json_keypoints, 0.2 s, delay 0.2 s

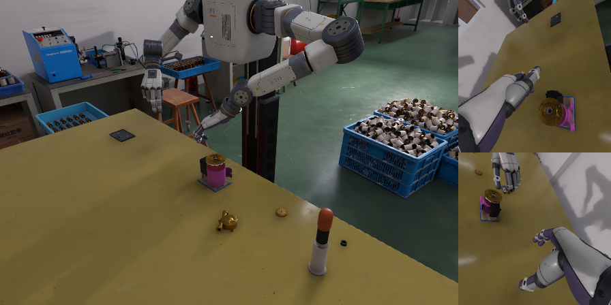R 421 -59 242, 0 0 -100, 65 76 0, 85, tips 15 -3 125, 24 97 125, 6 97 125, -10 40 66, -21 39 59. L 396 245 175, 1 2 -100, -55 84 1, 0, tips 64 -96 80, 23 -80 105, 5 -84 111, -13 -78 106, -32 -68 91. Base. Camera 1026 1012 712, -58 -64 -50, -73 68 -2
{"right": {"points": [420.1, -59.5, 361.8, 386.7, -99.6, 241.6, 454.6, -19.4, 241.9], "thumb": [15.1, -3.1, 124.6], "index": [23.7, 96.8, 125.4], "middle": [5.9, 97.1, 124.8], "ring": [-9.6, 39.9, 66.2], "little": [-21.1, 38.7, 59.2]}, "left": {"points": [395.0, 242.8, 295.2, 391.0, 253.0, 175.3, 402.0, 236.3, 175.2], "thumb": [64.1, -95.7, 80.0], "index": [23.1, -80.3, 104.9], "middle": [4.6, -84.1, 111.5], "ring": [-13.0, -78.1, 105.8], "little": [-31.5, -68.0, 90.8]}, "base": [0.0, 0.0, 0.000]}

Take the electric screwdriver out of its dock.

{"right": {"points": [420.1, -59.5, 361.8, 386.7, -99.6, 241.6, 454.6, -19.3, 242.0], "thumb": [15.1, -2.6, 124.6], "index": [23.7, 97.2, 125.3], "middle": [5.9, 96.9, 124.8], "little": [-21.0, 38.6, 59.0]}, "left": {"points": [395.5, 240.9, 341.1, 391.5, 251.1, 221.2, 402.5, 234.4, 221.1], "thumb": [64.1, -95.1, 80.3], "index": [23.1, -80.2, 104.9], "middle": [5.2, -84.1, 110.8], "ring": [-12.7, -77.9, 105.1], "little": [-31.6, -68.1, 90.8]}, "base": [0.0, 0.1, 0.000]}
